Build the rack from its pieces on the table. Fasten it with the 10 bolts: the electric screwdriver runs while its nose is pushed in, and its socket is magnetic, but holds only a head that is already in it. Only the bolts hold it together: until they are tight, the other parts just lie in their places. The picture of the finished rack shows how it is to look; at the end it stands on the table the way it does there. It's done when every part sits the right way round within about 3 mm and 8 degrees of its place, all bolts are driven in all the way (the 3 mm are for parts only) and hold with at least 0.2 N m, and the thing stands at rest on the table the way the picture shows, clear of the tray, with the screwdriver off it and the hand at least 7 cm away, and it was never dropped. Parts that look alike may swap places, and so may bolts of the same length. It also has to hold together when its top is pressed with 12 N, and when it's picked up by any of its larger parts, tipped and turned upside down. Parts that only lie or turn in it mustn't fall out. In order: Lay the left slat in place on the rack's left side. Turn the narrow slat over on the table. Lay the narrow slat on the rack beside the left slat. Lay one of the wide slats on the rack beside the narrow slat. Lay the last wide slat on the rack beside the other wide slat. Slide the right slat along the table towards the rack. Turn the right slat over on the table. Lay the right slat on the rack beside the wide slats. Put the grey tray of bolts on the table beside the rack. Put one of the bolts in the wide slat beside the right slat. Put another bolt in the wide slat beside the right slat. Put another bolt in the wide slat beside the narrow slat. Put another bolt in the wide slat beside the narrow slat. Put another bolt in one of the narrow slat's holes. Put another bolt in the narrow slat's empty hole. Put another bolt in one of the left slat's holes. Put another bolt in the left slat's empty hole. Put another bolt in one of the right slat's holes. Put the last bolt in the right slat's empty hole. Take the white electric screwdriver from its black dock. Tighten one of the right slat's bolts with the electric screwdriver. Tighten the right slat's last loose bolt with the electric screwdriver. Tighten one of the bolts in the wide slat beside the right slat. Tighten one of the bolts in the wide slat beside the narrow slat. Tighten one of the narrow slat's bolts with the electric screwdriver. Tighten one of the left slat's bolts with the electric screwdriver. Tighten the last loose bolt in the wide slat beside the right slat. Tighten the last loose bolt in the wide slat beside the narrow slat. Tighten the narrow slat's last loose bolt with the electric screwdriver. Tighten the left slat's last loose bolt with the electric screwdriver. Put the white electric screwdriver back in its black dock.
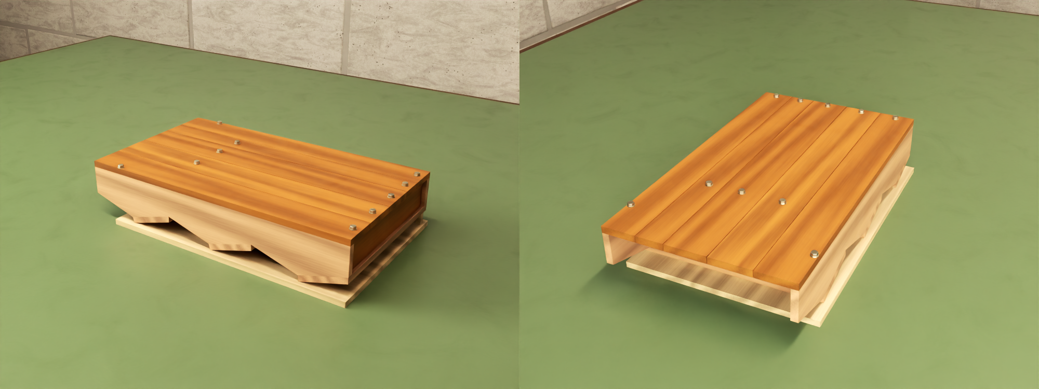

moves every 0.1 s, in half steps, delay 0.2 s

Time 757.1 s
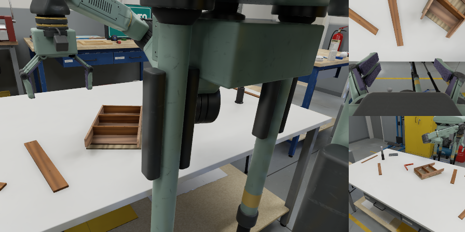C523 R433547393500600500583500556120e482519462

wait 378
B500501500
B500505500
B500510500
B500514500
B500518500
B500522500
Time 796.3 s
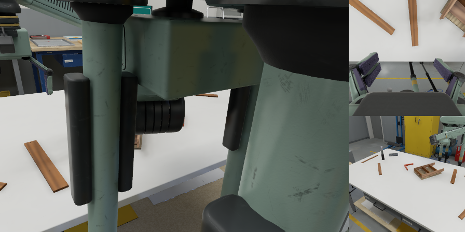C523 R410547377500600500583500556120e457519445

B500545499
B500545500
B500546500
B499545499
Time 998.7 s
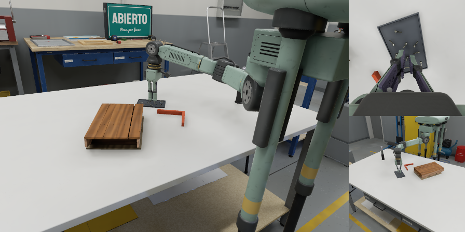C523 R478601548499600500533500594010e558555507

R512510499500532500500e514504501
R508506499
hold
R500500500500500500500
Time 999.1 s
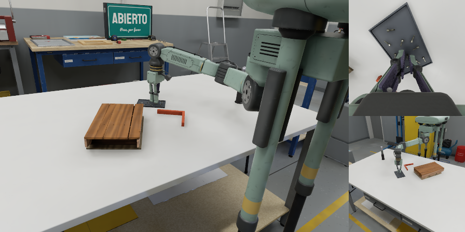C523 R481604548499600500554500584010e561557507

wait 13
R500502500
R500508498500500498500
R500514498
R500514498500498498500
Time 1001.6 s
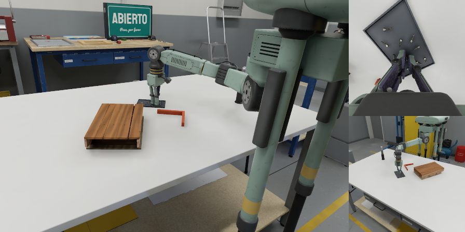C523 R481607547501600500553499585007e561558507

hold
hold
hold
hold
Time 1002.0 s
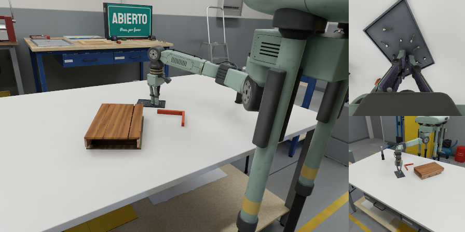C523 R481607547501600500553499585006e561558507

hold
hold
hold
Re468588479
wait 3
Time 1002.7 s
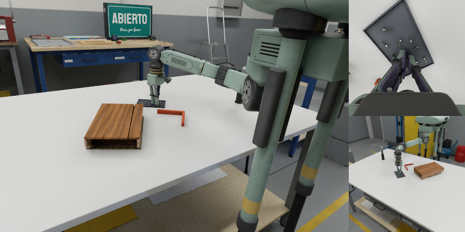C523 R481606547500600500553500585006e557569504

R500502500
hold
hold
hold
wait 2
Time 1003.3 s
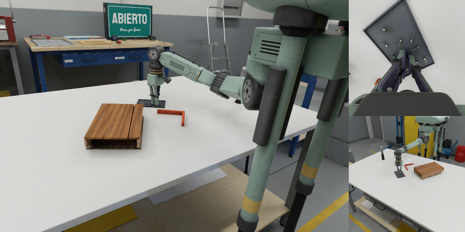C523 R481607547501600500553499585006e557569504

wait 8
R500492500e504490504
R498478498e507472509
R495462486500508500500e509458511
R491454465500518500500e511452509
R483454438500528500500e515448509
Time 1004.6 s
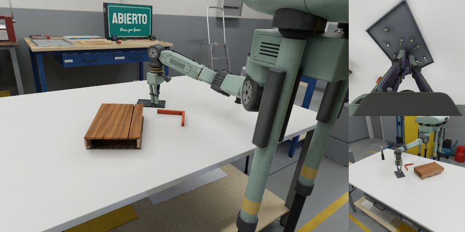C523 R481603546501600500555499584006e558564506

R477458416498532500500e515440509
R474464405498536500500e509436507
R472466405498538500500e502432502
R472468407498538500500e494432499
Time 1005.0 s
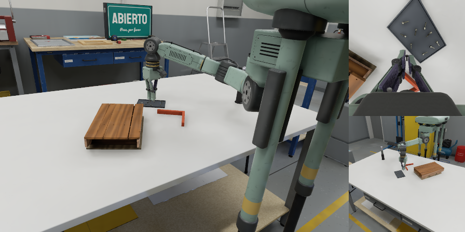C523 R476594530501600501572498569006e561552507

R470472405498540500500e486442497
R470476403498540500500
R470476401498540498500
R470468401498538500500e464478493
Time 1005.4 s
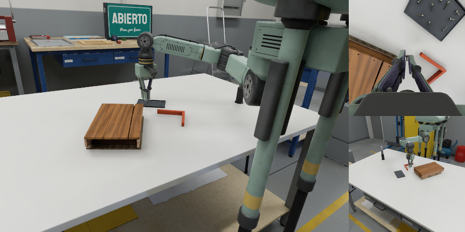C523 R471588511502600501589498546006e559542507

R470472405500538500500
R471484413500538500500
R475498423498538500500
R481518442498528500500
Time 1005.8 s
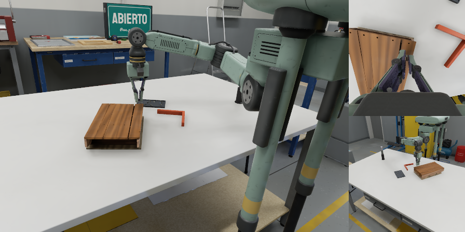C523 R464583491502600501598498520006e551538506

R489532465
R494536481498504500500e494512499
R497528494
R500516498500500500500
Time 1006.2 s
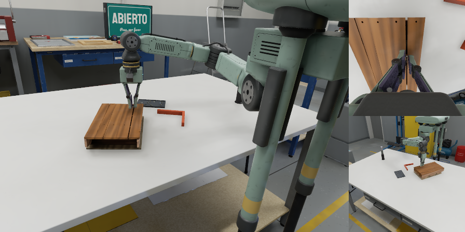C523 R461589482503600499600497507006e547540505

hold
hold
hold
hold
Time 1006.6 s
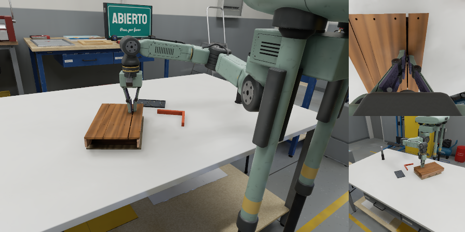C523 R462590482503600499600498507006e547541505

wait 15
R502500500
hold
R500500500500500500514
R500500500500500500505
hold
hold
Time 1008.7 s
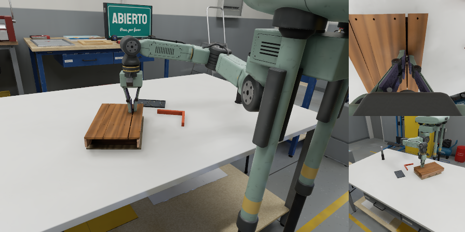C523 R462590482503600499600498507010e547541505

hold
R500500498
R500500496
R500500496
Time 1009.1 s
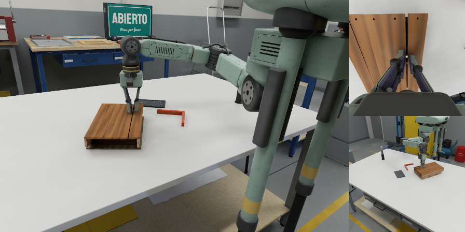C523 R462590482503600499600498507011e547541505

hold
hold
hold
Re482588496
hold
